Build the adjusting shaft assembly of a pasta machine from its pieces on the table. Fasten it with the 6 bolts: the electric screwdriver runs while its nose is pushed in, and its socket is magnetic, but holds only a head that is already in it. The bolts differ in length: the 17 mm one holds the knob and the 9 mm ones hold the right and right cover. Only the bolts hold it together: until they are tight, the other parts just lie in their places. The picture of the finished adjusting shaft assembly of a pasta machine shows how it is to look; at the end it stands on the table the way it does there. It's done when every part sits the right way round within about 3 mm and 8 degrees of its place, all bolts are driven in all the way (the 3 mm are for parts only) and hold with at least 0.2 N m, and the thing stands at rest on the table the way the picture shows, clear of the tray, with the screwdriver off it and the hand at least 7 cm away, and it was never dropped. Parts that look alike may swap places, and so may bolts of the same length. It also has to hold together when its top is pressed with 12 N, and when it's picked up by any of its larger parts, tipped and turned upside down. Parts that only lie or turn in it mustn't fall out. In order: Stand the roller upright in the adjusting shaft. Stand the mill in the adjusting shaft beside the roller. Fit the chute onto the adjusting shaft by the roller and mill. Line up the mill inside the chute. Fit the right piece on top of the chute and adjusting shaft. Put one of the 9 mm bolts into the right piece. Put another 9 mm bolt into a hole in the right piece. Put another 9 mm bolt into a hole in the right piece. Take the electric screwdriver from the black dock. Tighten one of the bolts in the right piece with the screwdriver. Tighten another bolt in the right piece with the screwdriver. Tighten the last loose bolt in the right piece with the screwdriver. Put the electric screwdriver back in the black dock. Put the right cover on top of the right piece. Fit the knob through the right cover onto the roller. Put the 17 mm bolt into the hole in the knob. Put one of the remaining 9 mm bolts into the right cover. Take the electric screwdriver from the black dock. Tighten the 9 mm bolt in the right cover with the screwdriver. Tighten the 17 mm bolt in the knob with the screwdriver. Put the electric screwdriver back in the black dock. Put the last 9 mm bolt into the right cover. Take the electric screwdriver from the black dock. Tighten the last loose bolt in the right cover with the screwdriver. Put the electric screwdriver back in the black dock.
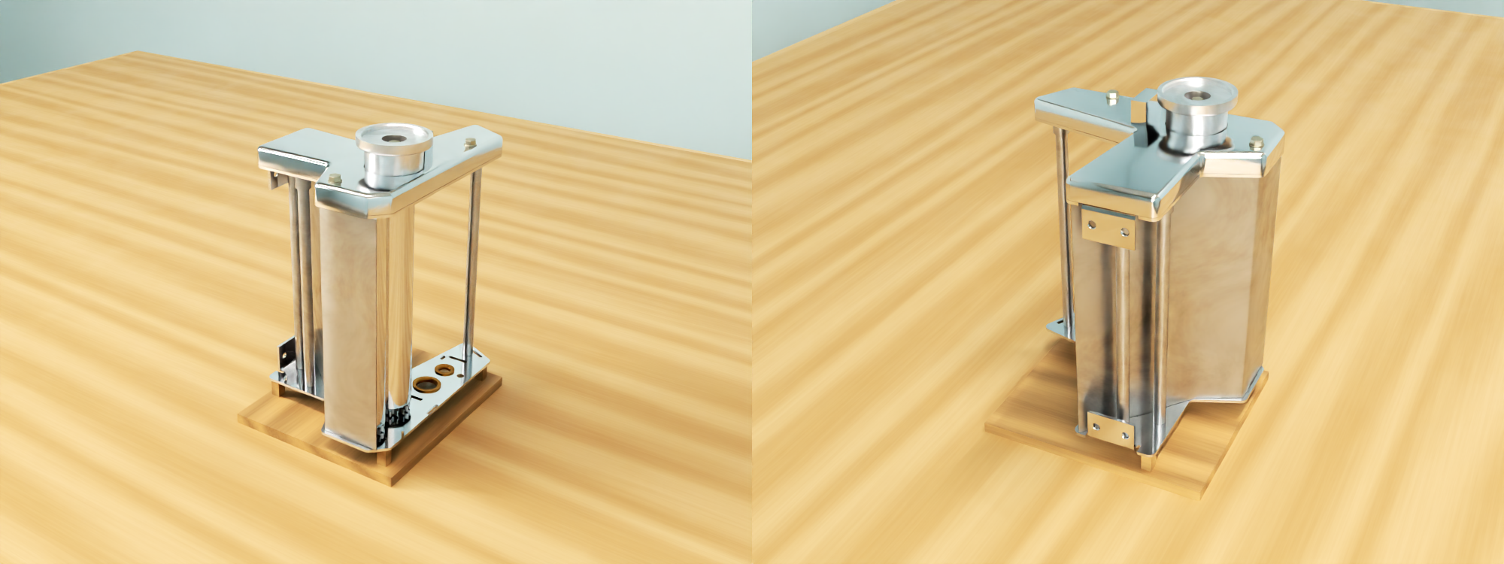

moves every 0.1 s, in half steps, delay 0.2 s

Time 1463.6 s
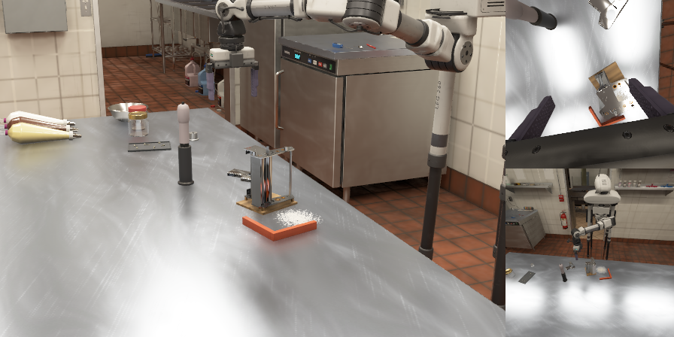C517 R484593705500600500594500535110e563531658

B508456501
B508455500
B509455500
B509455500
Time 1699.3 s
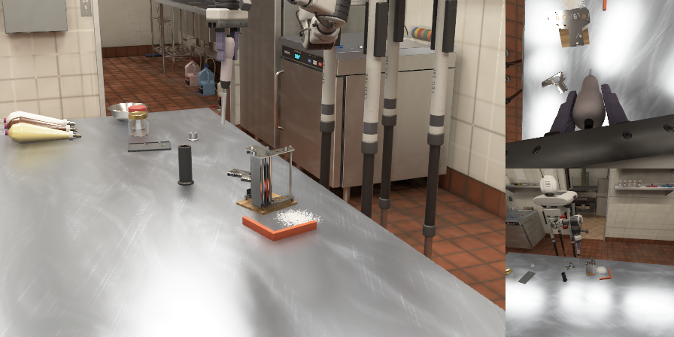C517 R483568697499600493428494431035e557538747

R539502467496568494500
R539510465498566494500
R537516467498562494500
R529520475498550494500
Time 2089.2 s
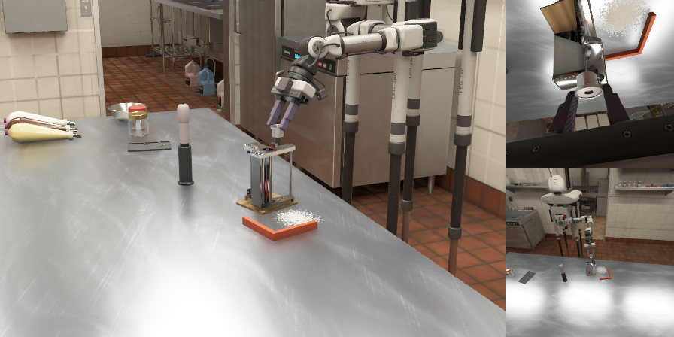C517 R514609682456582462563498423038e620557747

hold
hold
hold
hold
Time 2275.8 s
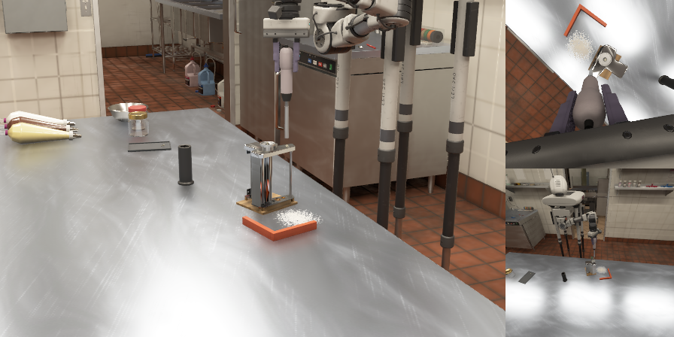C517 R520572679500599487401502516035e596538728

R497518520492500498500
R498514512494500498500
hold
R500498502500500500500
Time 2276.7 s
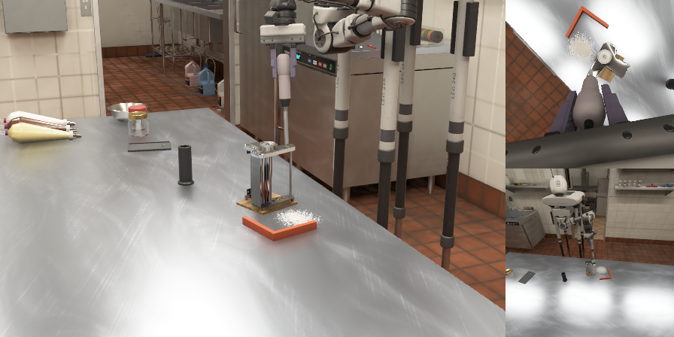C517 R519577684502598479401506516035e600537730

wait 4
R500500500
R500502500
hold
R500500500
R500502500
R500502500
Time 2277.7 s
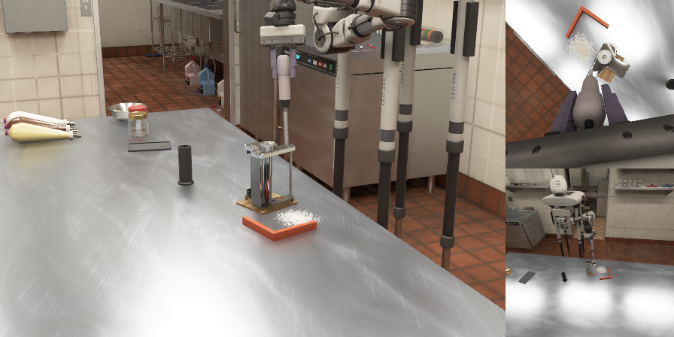C517 R519577684502598479401506516035e600538730

R500502500
R500504500500498500500
R500498500500500500500
hold
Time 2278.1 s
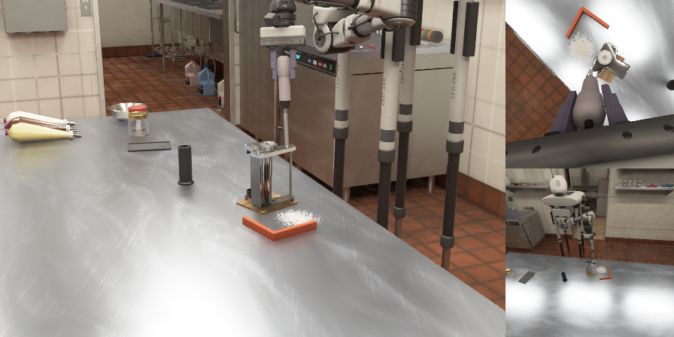C517 R519578684503598478401506516035e600538730

hold
R500498502
hold
hold
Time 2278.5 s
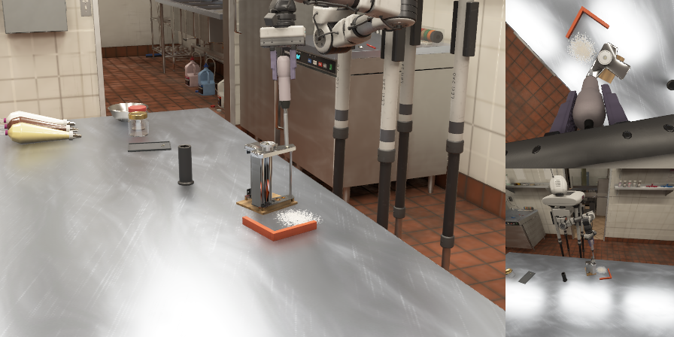C517 R519578684503598478401506516035e600538730

hold
hold
hold
hold
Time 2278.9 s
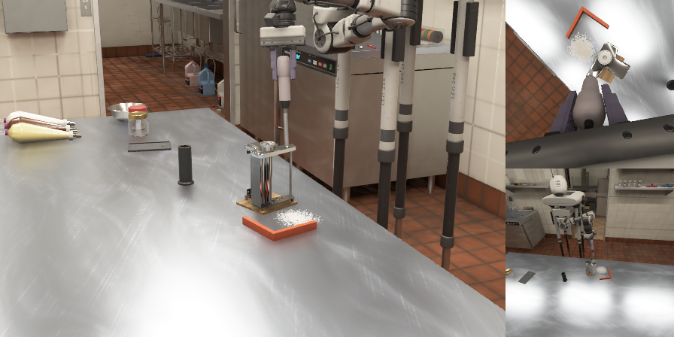C517 R519578684503598478401506516035e600538730

hold
R500500502502498500500
hold
hold
hold
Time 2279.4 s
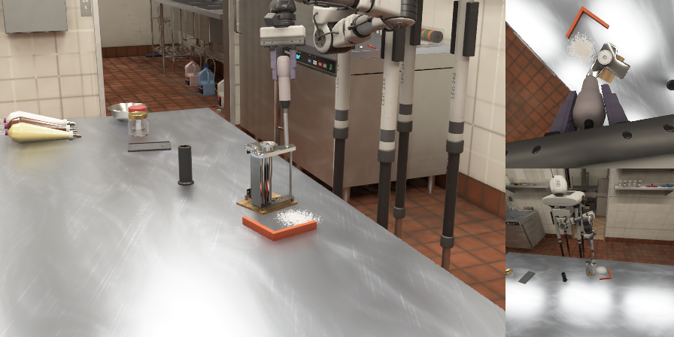C517 R519578684503598478401506515035e600538730

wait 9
R500500500502502500500
R500500490510512500500
R501498478518522499500
R501500470522528499500
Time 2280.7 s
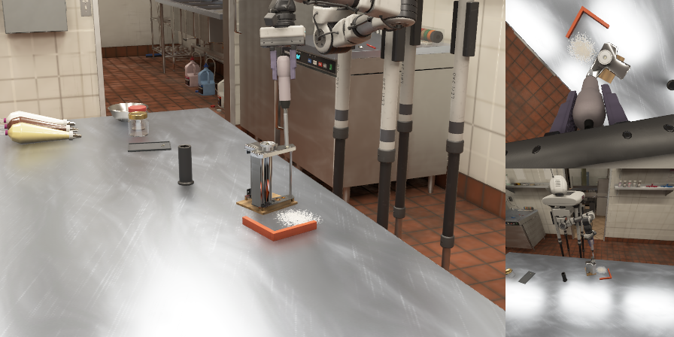C517 R519578684503598479402506517035e600538730

R501502470522530501500
R501504470522530503500
R501504472522530503500
R501504472522528505500
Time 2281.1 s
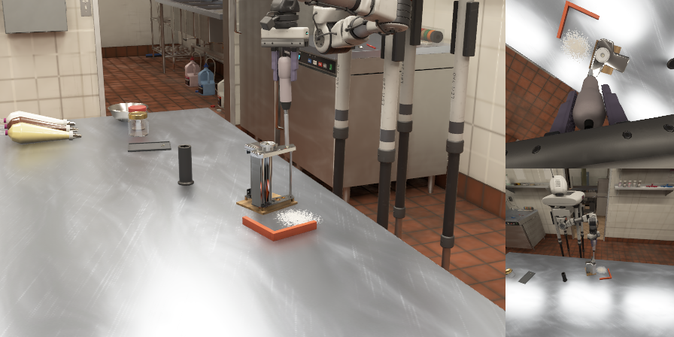C517 R519578678500600494407502537035e595541727

R501504474522528505500
R499502484516532507500
R500500494506534508500
R500500500502534506500
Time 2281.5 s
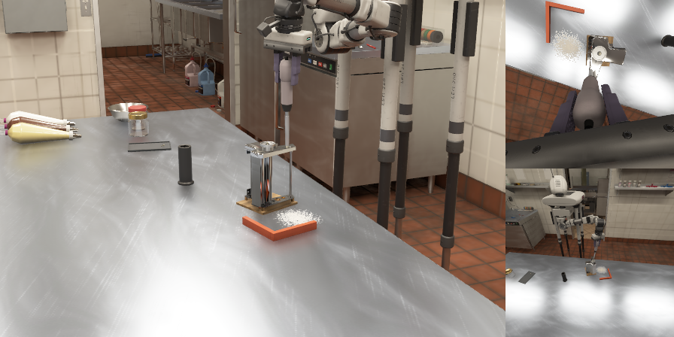C517 R520578672497600509418492556035e588544724

R498498504502534506500
R498500504502524504500
hold
hold
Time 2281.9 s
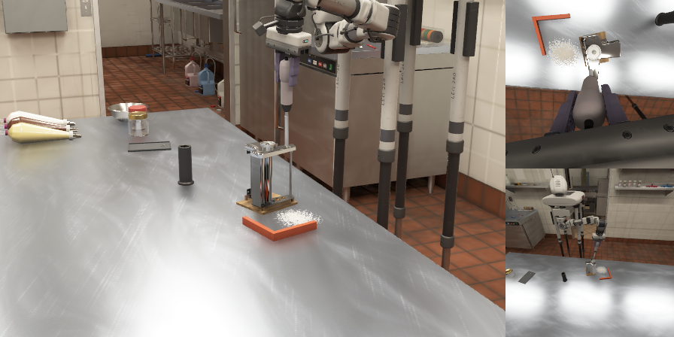C517 R519578672495599512435488575035e587546723

hold
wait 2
Re481568485
hold
hold
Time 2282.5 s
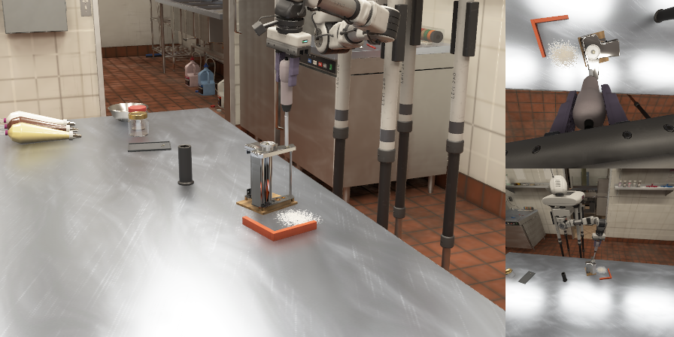C517 R520578672495599511436488576035e587547722

hold
hold
hold
hold
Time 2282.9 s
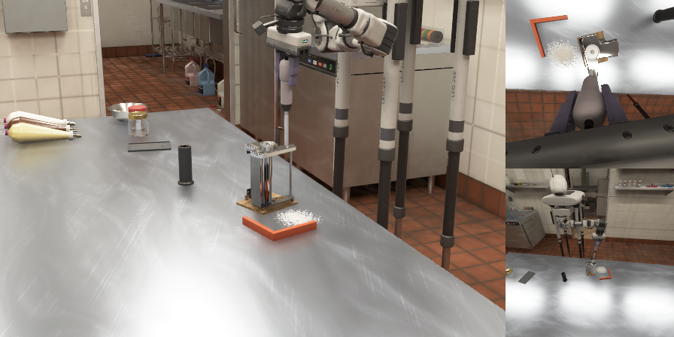C517 R520578672495599512436487576035e584556720

hold
hold
hold
hold
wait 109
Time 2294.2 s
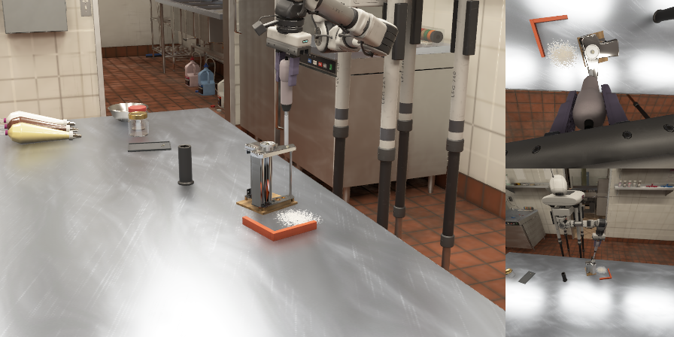C517 R520578672495599512436487576035e584556720

hold
hold
hold
hold
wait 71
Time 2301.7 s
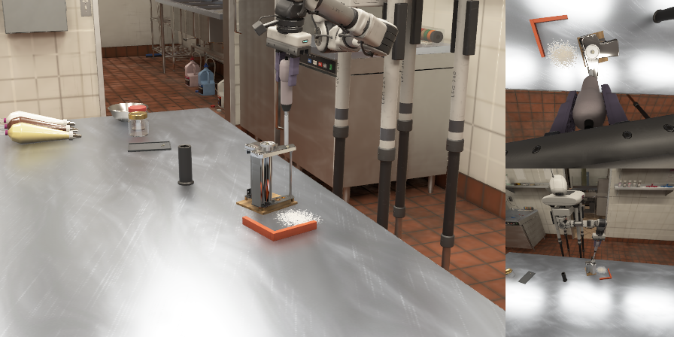C517 R520578672495599512436487576035e584556720

hold
hold
hold
hold
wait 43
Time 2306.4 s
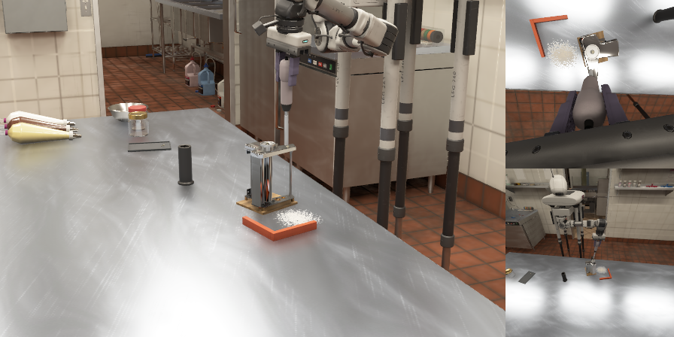C517 R520578672495599512436487576035e584556720

hold
hold
hold
hold
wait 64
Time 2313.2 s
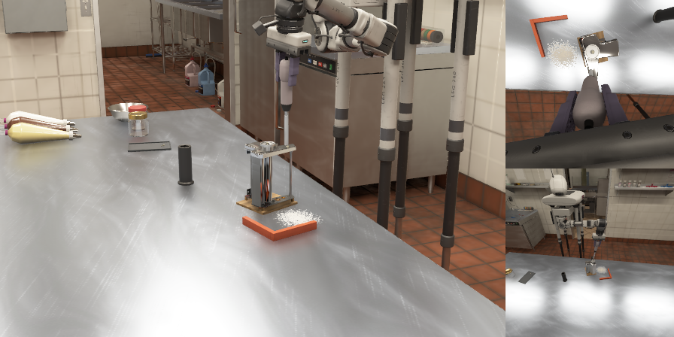C517 R520578672495599512436487576035e584556720

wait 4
R502498498500498500500
R502496498500494500500e506486504
R502492498500492500500
R504486500500490500500e508476506
R504484500500490500500
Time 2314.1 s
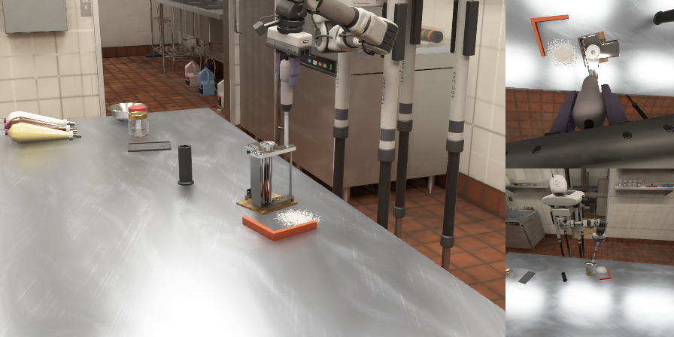C517 R520578671495599512434487574035e585555721

R504486500498488500500e510474506
R502490502496482498500e518470509
R504490506494476498500e522464513
R502490508494474498500e525462515
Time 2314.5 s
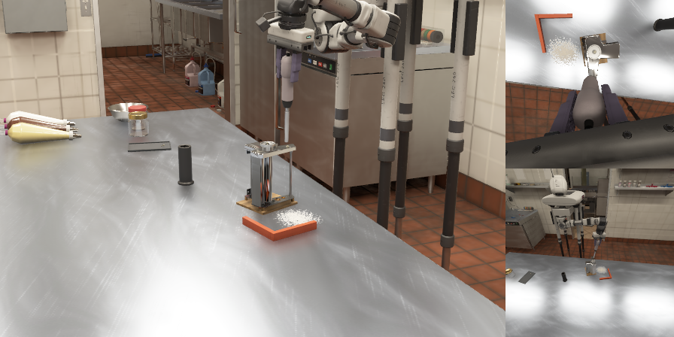C517 R520575671494599511427488568035e586550722

R502492506492472498500e521460517
R502492506492472498500e519458517
R502494506494474496500
R500490506494474496500
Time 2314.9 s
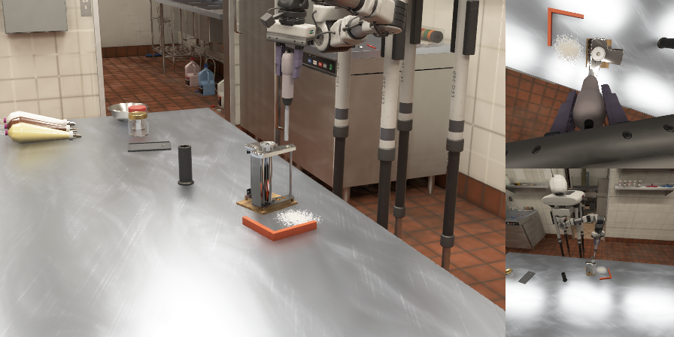C517 R521574673494600504415493552035e591542725

R500492508492472498500
R500492508492472498500
R498492506492474498500
R498494506492474498500
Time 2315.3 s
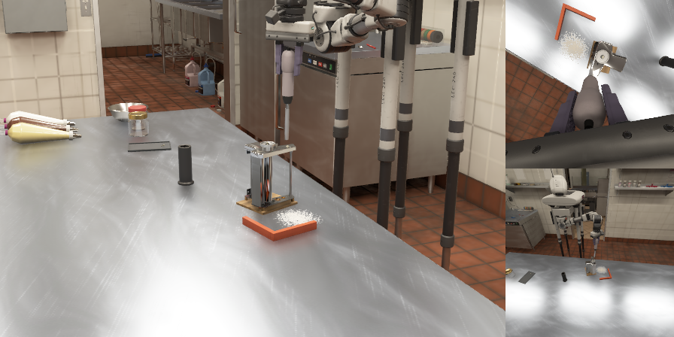C517 R521573674496600497406497534035e594537727

R496494506494476498500
R498496504498486498500
hold
hold
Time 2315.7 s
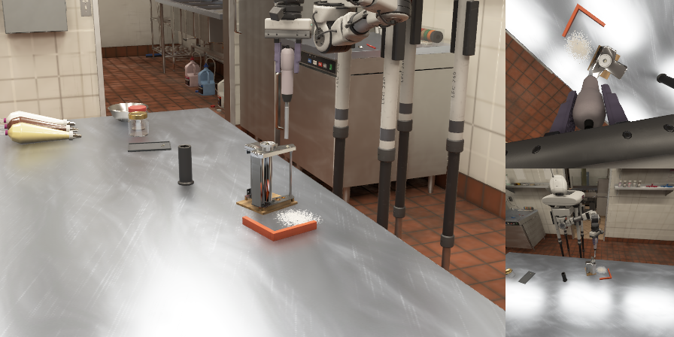C517 R520572675498600492401500517035e595535729

hold
R500496500498500500500
hold
hold
hold
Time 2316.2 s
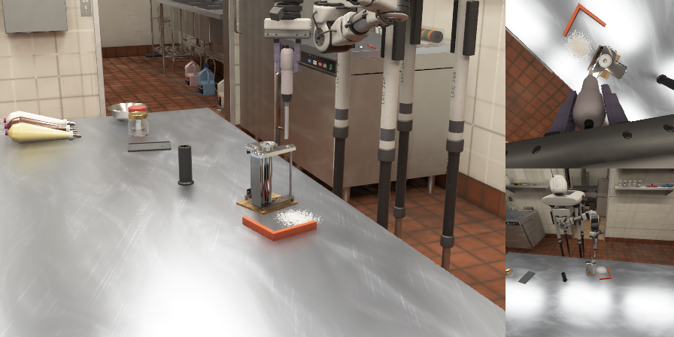C517 R520572675499600491401500516035e595534729

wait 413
R502500504
R504506512
R507512518
R507518516
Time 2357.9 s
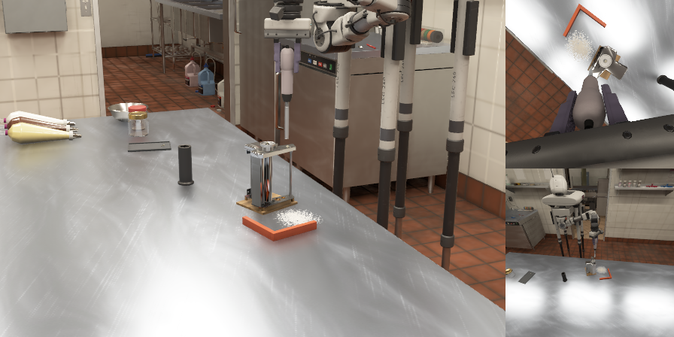C517 R521572676499600491401500516035e595534729

R504518510
hold
R500502502
hold
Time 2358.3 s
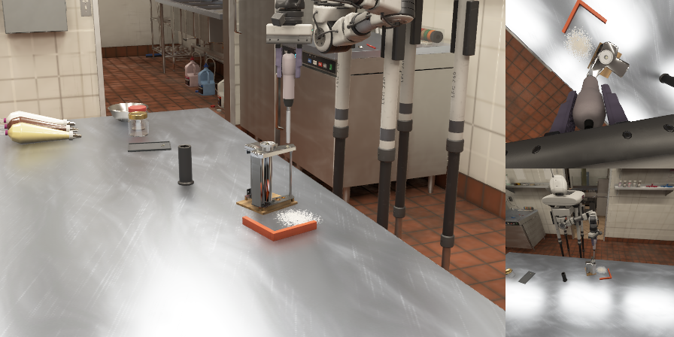C517 R522576679499600491401500516035e598536729

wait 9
R500500500
R500502500
R500502500
R500502500
R500502500
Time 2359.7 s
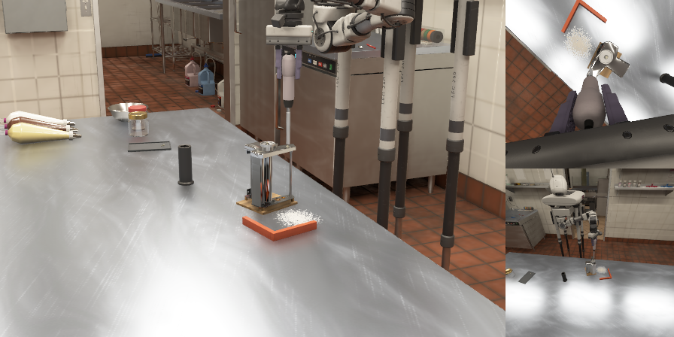C517 R522577679499600491401500516035e598536729

R500504500
hold
R500502500500498500500
R500502500
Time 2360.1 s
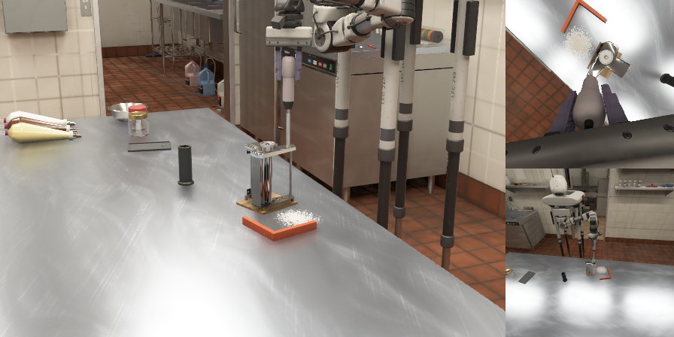C517 R521578679499600491401500516035e599537729

R500498500500500500500
hold
hold
hold
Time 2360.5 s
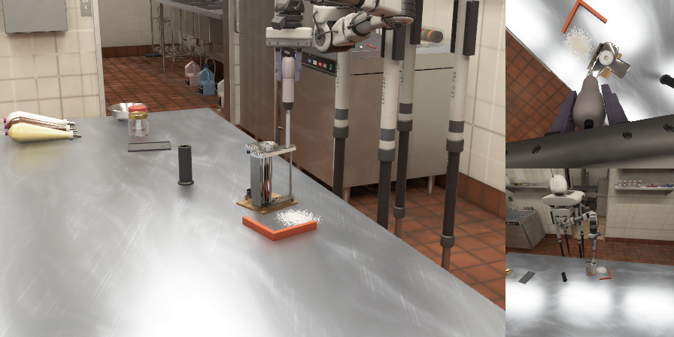C517 R521578679499600491401500516035e599537729

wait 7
R500500500
hold
hold
hold
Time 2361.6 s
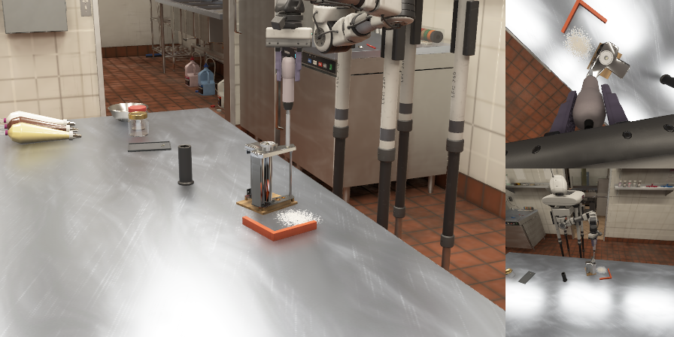C517 R521578679499600491401500516035e599537729

hold
hold
hold
hold
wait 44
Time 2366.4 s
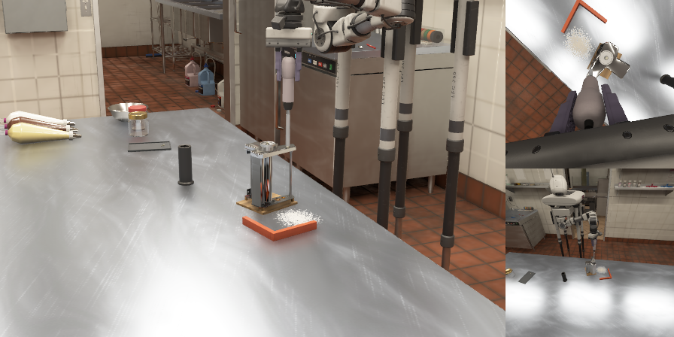C517 R521578679499600491401500516035e599537729

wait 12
R508500494506500506500
R515502483512500512500
R519506479514500514500
R519510479514500514500
R519510481515500516500
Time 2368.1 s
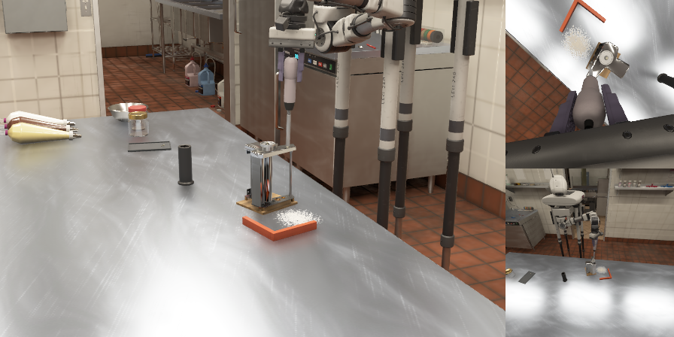C517 R523578677495600495401495516035e600539729

R519510479517500515500
R517510481514500514500
R514512486512500512500
R508508492510490506500
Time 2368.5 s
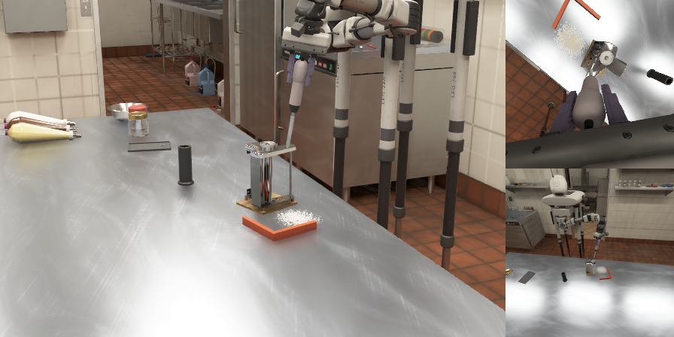C517 R528579672483598506403483514035e602544728

R502504498508478498500
R498502500508470494500
R498502502508468492500
R498500502508468494500
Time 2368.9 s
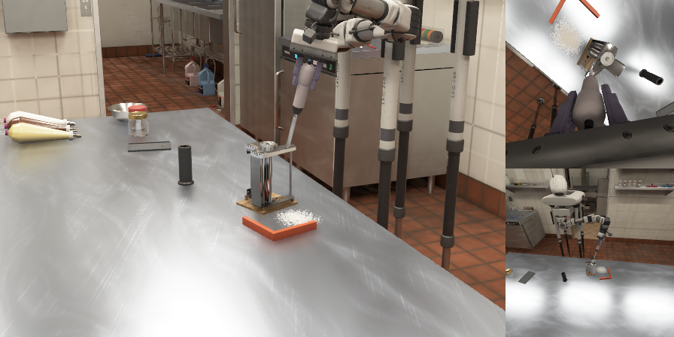C517 R530580670479597511403478505035e602546728

R498500502508470494500
R498502502508470494500
R500500502508468494500
R500500502508468494500
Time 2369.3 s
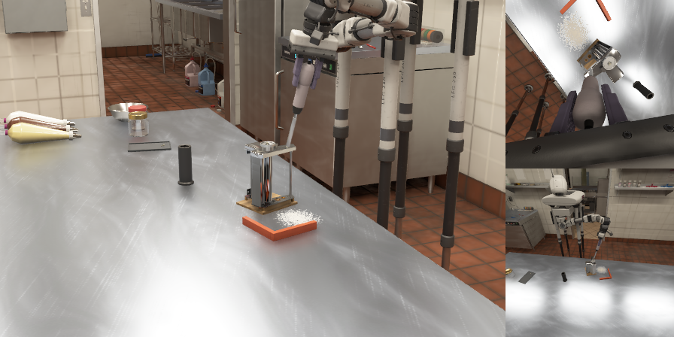C517 R530580670481598511403483481035e601544728

R500502500508470494500
R498500500508470494500
R500500502508468494500
R500500502508468494500
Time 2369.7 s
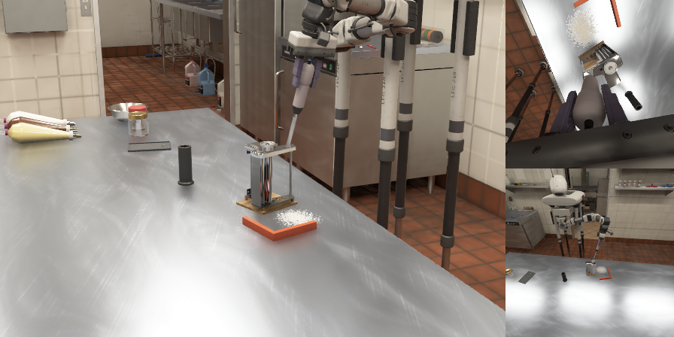C517 R530580670483598512410490458035e600543728

R500502502508470494500
R498502500508470494500
R498500502508470494500
R500500502508468494500
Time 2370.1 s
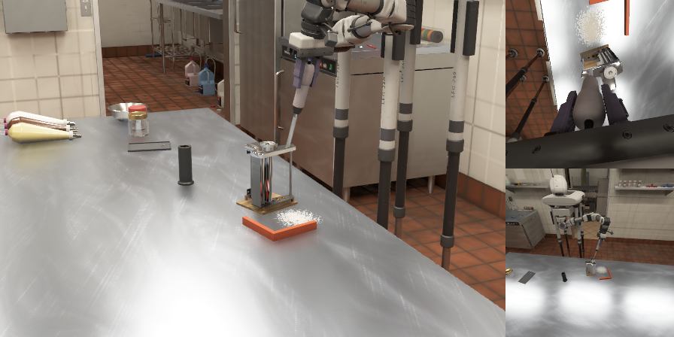C517 R531580670485598513422497438035e598541728

R500502502508470494500
R500502500506478496500
hold
hold
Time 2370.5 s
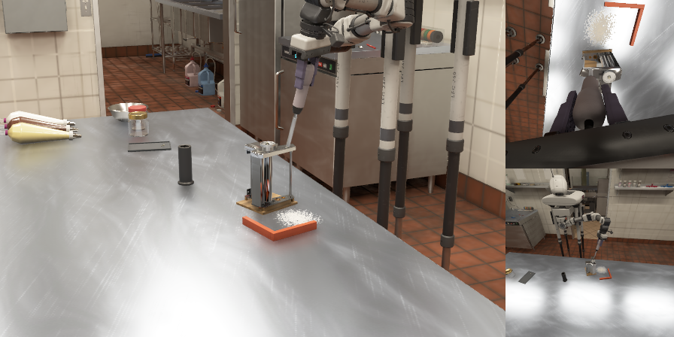C517 R531580670487598515438504421035e597539728

R498500502500500500500
hold
hold
hold
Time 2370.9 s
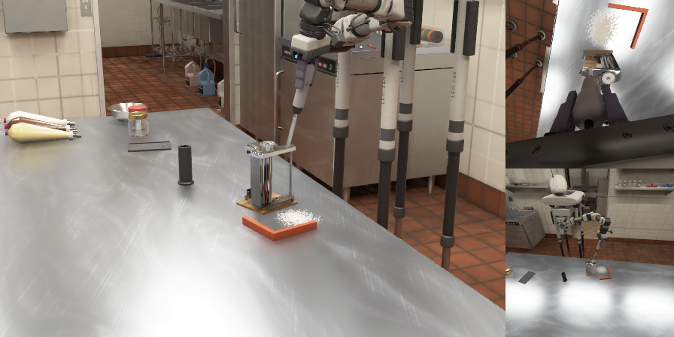C517 R531580670487598515442505419035e597539728

hold
Re500540488
hold
hold
hold
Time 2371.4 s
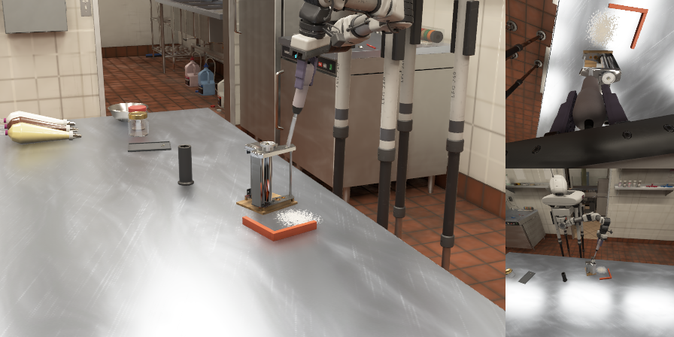C517 R530580670487598515442505419035e597542727

hold
hold
hold
hold
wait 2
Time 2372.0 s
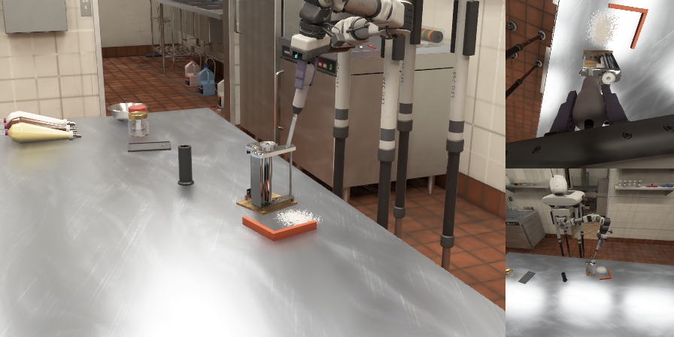C517 R531580670487598515442505419035e597544726

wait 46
R500502500500506502500
R500502500498516504500
R500500500496524506500
R498500500494526506500
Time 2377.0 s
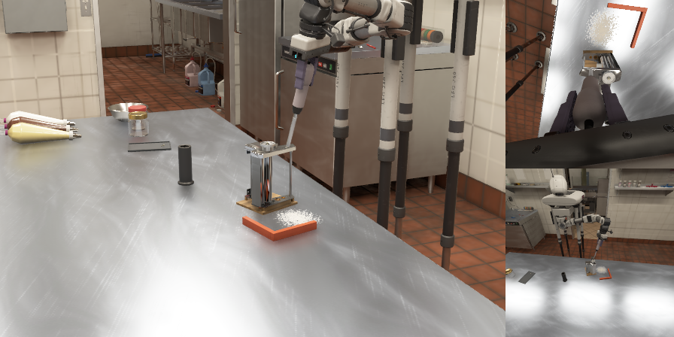C517 R531580670487598515439504421035e597544726

R498500500494526506500
R500502500496528506500
R498500502494528506500
R494500506492526502500
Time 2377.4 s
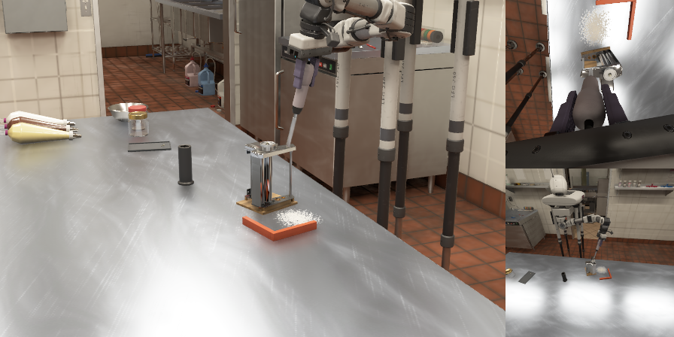C517 R530580670486598514425498434035e598545726

R490498510490526498500
R488500512490526498500
R488500512490526498500
R488500512490526496500
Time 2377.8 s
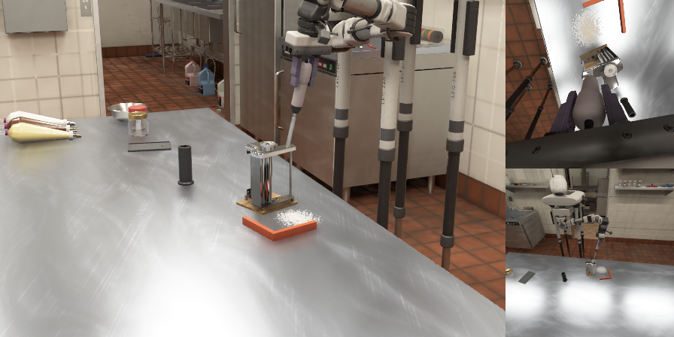C517 R529579671487599509413493451035e599546727

R488500512490526496500
R488502510492526496500
R486502510492526496500
R486500512492526496500
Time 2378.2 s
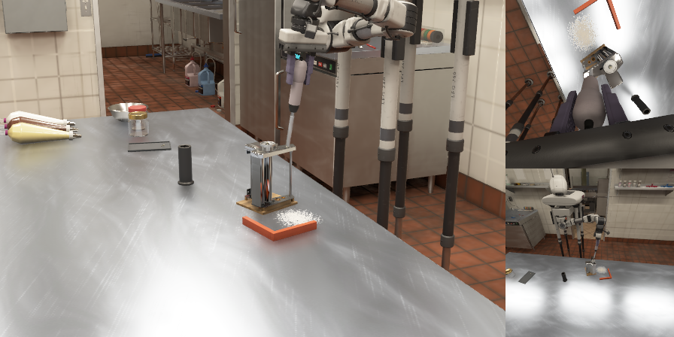C517 R527579674490600503405492469035e600545727

R486500512492528496500
R488502512492528494500
R488502512494526494500
R488502512494526494500
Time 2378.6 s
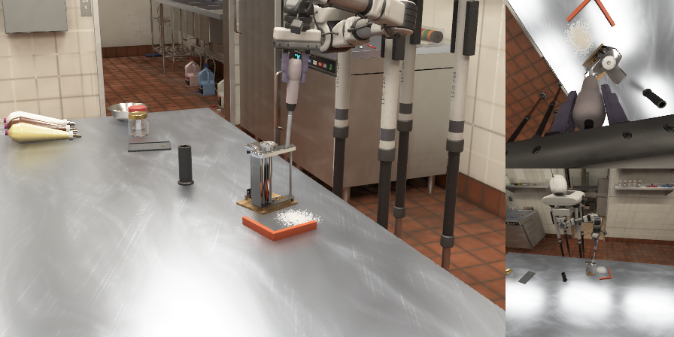C517 R524578676494600497401494489035e599544727

R486502512494526494500
R488502512494526494500
R490502508496520496500
hold
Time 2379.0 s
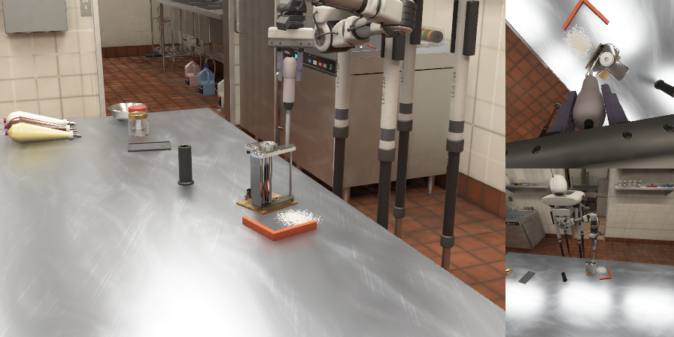C517 R522578678497600491400498509035e599543727

R498502502502502500500
hold
hold
hold
